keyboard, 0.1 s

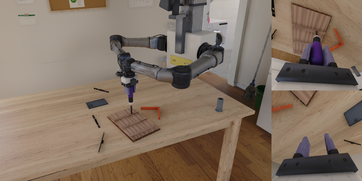R -94 589 1383, 0 100 0, -100 0 7, 46. L -61 576 1198, -1 100 1, 79 0 62, 34. Base. Camera 763, -2 43 90, 100 4 0

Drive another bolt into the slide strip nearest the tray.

L> x33
